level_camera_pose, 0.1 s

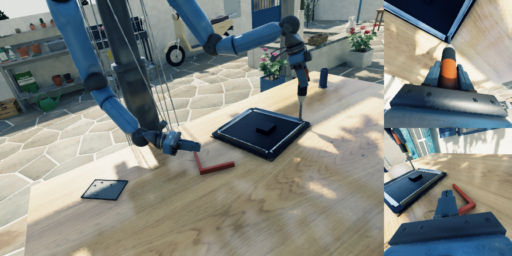R -62 507 752, 95 23 -19, -19 -1 -98, 2. L 396 379 923, 27 95 -14, 49 -1 87, 39. Base. Camera 1342, -8 49 87, 99 16 0
R484627438595523481481499402002 L599595481527595486549499587039 B500500500

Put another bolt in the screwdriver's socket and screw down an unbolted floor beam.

R484627438595523481481499402005 L599595481527595486549499587029
